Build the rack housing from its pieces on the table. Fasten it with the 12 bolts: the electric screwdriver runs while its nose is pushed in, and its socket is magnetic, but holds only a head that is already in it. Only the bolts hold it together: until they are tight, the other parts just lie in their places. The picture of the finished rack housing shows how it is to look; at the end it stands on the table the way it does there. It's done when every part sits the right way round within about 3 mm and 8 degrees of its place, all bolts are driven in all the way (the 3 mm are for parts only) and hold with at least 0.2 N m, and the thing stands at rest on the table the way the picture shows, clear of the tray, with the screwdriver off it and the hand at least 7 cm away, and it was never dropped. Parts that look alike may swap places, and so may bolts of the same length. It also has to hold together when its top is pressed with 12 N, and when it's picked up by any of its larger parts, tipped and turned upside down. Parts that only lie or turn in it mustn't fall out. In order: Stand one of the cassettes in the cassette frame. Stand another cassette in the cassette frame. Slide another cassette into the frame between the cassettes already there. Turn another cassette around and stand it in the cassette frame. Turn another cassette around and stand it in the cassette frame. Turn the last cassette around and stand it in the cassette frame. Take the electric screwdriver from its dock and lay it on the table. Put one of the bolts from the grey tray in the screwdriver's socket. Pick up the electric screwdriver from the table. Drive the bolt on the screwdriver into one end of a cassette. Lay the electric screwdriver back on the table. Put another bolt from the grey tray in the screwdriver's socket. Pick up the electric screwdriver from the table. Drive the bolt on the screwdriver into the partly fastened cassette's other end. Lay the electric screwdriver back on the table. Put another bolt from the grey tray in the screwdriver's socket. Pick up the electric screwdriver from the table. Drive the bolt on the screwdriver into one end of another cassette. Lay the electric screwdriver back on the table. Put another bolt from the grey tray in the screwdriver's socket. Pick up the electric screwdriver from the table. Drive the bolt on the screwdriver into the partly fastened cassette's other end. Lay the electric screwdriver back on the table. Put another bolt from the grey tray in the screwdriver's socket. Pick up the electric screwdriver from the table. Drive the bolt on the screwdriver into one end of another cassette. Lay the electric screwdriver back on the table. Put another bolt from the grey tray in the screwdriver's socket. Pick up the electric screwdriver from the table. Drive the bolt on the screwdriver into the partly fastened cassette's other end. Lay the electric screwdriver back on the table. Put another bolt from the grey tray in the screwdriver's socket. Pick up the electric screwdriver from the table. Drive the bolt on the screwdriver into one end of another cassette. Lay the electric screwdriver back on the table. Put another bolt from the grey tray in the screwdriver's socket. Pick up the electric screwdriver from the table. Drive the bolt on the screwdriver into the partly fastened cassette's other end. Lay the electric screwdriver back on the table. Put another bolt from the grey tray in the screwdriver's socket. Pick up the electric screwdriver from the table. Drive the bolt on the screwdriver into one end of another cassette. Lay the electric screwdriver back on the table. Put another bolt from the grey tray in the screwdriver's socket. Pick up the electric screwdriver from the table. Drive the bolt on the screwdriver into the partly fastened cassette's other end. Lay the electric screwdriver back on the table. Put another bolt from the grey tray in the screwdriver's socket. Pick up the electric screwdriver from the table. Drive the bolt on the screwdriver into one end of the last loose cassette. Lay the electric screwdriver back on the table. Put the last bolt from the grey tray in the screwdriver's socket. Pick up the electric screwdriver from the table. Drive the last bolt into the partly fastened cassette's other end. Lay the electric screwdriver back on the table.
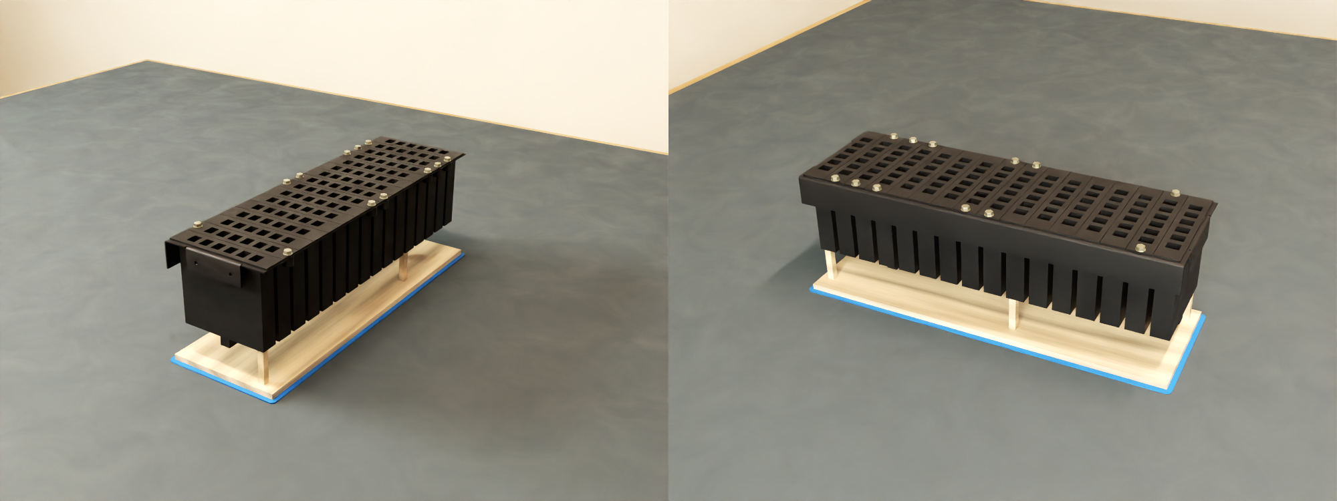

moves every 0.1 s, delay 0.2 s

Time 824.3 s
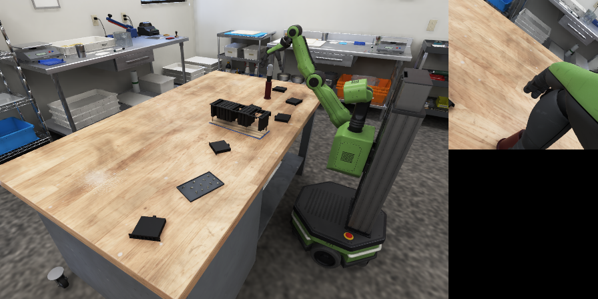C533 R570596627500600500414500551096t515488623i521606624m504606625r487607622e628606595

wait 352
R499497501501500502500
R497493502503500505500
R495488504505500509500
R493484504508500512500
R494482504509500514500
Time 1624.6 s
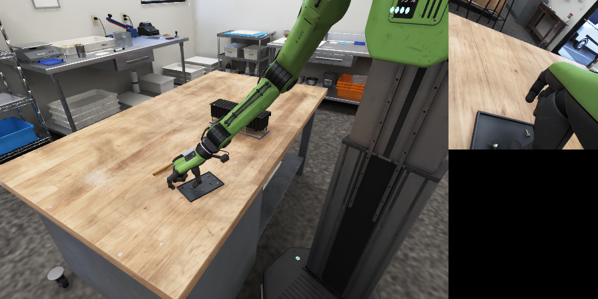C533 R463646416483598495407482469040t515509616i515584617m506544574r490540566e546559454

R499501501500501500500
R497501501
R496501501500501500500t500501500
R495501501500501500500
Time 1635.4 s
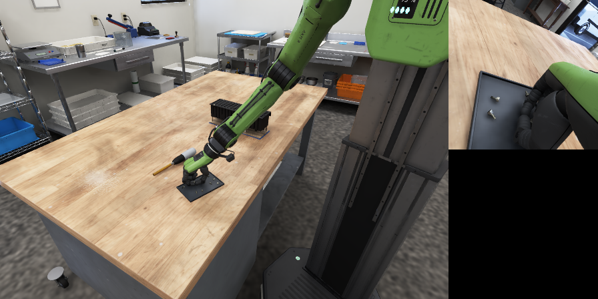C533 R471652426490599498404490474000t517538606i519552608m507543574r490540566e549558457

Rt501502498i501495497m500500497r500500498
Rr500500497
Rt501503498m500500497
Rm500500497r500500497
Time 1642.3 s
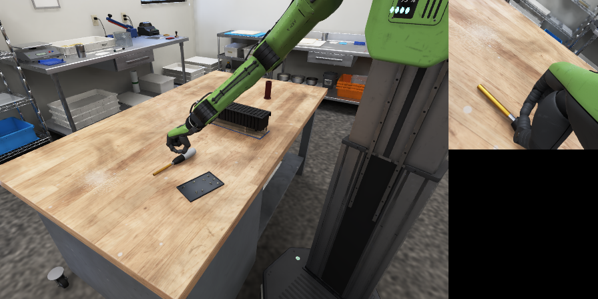C533 R453633452491600499409492541000t518538606i519551608m507545564r490542557e537545467

R491500474500495500500 B500500543
R488500463500494500500 B500500556
R490500463500494500500 B500500564
R495499473500495500500 B500500565
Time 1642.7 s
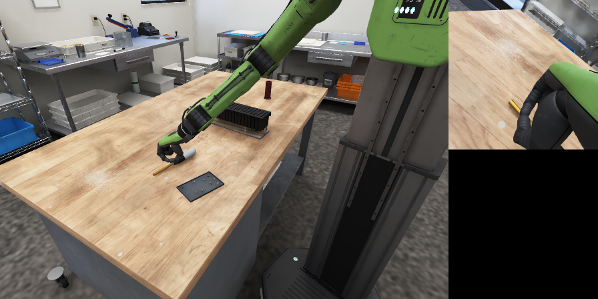C533 R446634432491600497404492528000t518538606i519551608m507545564r490542557e531548460

R499499488 B500500559
R501499503500500500500 B500500548
R501500517500503500500 B500500533
R501500530500505500500 B501500515
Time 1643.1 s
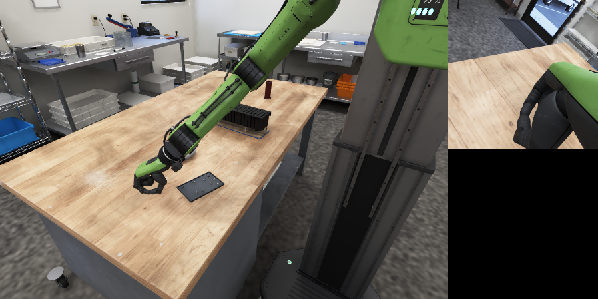C533 R441633393492600495400492505000t518538606i519551608m507545564r490542557e519552439

R501500537500506500500 B508500502
R501500535499506500500 B522500498
R500501521500504500500 B538500499
R498501506 B548500500
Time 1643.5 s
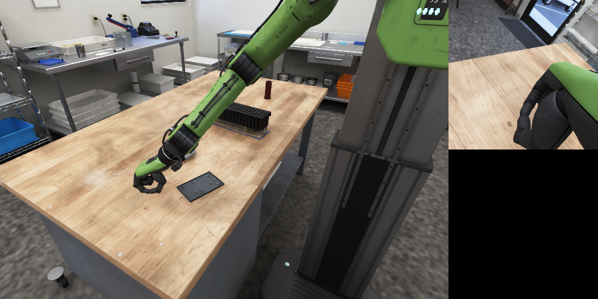C533 R440633397492600495401492508000t518538606i519551608m507545564r490542557e515548439

R498501498501501500500 B549500500
B542500499
B529500499
R503499505 B513500499
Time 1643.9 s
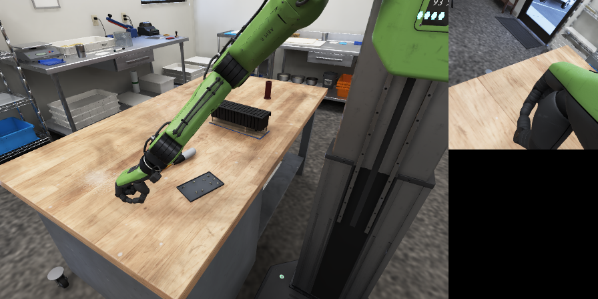C533 R429634384492600496401492511000t518538606i519551608m507545564r490542557e505545427

R503499507 B502500491
R503498515500502500500 B499500475
R503499528500505500500 B500500457
R504500535499507500500 B500500444
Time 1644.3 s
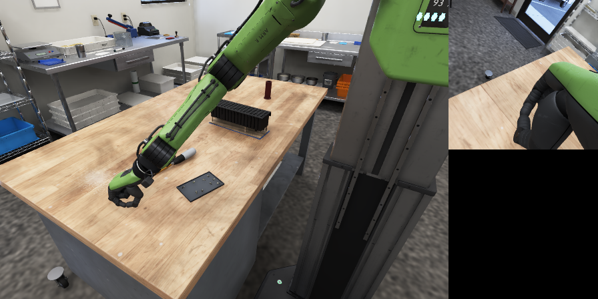C533 R427634384492600496401492513000t518538606i519551608m507545564r490542557e502545421

R507500534499506499500 B500500436
R508499526500505500500 B500500435
R506499514 B500500440
R500499499500500500500 B500500450
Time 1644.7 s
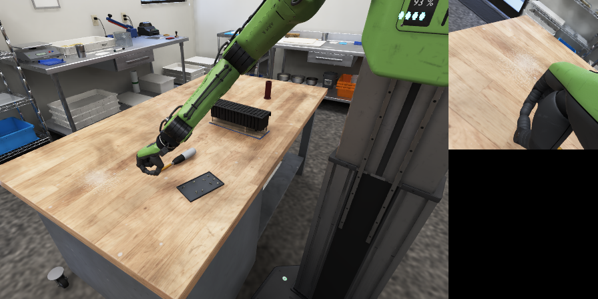C533 R437634425492600498408493538000t518539606i519551608m507545564r490542557e512539440

R493500485501497500500 B500500464
R487501474501495500500 B500500482
R483500467501494500500
R485500467500494500500
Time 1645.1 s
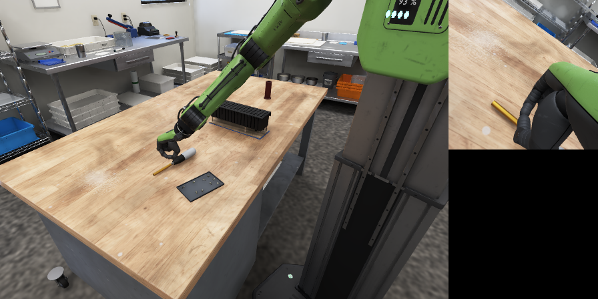C533 R445633443491600499413493549000t518539606i519551608m507545564r490542557e524539451

R490499476500496500500
R496500488500498500500
R498500496
R500500500
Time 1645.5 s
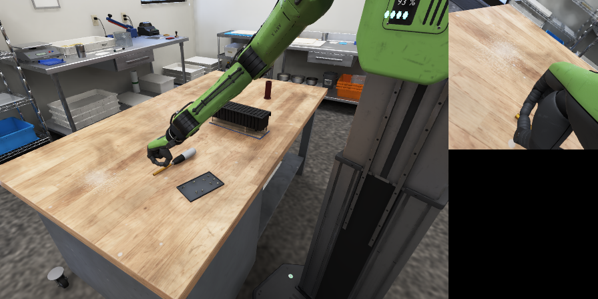C533 R440633432491600499410492543000t518539606i519551608m507545564r490542557e523545446

hold
hold
hold
hold
hold
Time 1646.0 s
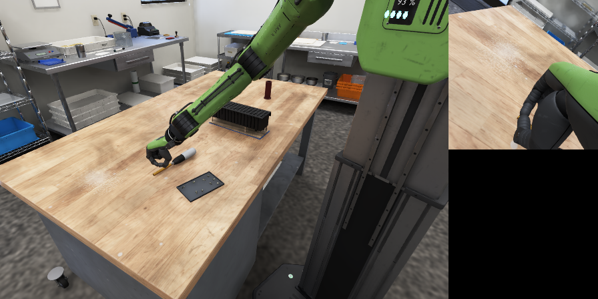C533 R440633431491600499410492543000t518539606i519551608m507545564r490542557e523546445

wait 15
R500504500
R500510500e500510500
R500512499
Re500508502
R500501500
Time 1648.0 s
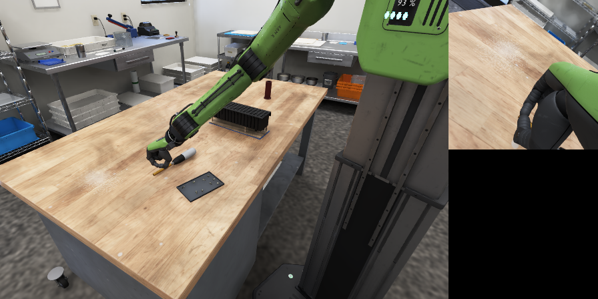C533 R439636431491600499410492543000t518539606i519551608m507545564r490542557e523547445

hold
hold
hold
hold
